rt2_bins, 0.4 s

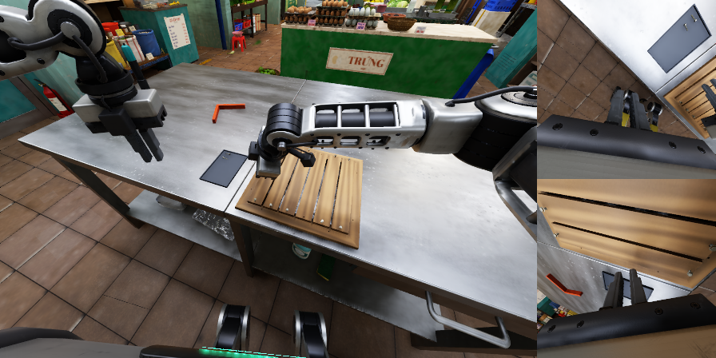R 477 56 824, 39 27 -88, -91 -2 -41, 12. L 390 270 931, 0 0 -100, 25 -97 0, 12. Base. Head 4 48. Camera 118 6 1182, 66 5 -75, 8 -100 0

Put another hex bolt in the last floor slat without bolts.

0 176 175 126 204 159 99 226 128 128 128 128 128 128 227 128 128 128 128 128
